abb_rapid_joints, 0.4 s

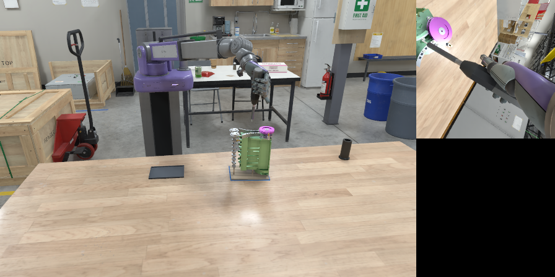R joints -31 97 257 -21 -46 -51, 852 389 360, 69 -45 -57, 41 89 -20, 0, tips 65 96 79, 21 44 88, 5 35 81, -11 32 76, -28 39 73. Torso joints 679. Base. Camera 1826 121 659, -90 10 -42, 11 99 -1
MoveAbsJ [-31.1,97.1,256.6,-21.4,-45.8,-51.1], vmax, fine, tool0;
g_MoveTo 0.0;
Set_thumb [65.1,95.8,79.1];
Set_index [21.3,43.6,88.0];
Set_middle [4.7,35.1,81.2];
Set_ring [-10.8,32.0,76.5];
Set_little [-27.7,39.3,72.7];
Set_torso [678.7];
Set_base [0.0,0.0,0.0];

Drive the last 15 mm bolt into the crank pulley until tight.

MoveAbsJ [-36.1,95.2,273.1,-36.8,-40.8,-40.3], vmax, fine, tool0;
Set_thumb [64.5,95.7,79.3];
Set_index [21.3,41.7,83.4];
Set_middle [4.8,34.7,76.5];
Set_ring [-10.8,31.8,72.3];
Set_little [-27.5,39.0,71.1];
